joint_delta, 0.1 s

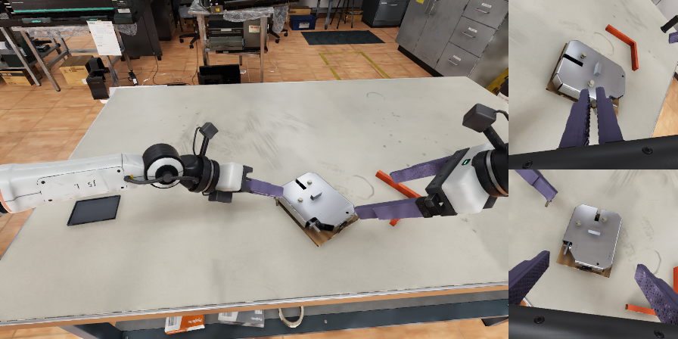R joints 24 59 -15 122 76 -76 -5, 474 -234 928, 43 44 -79, 70 -71 -2, 128. L joints 72 39 -92 99 -94 25 33, 521 -28 866, 30 -76 -57, -47 -64 61, 10. Torso joints 331. Base. Camera 151 3 1303, 71 3 -70, 4 -100 0

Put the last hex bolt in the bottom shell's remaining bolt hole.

R501501495504495500491500 L489462484485451442461490 T502 B500500500
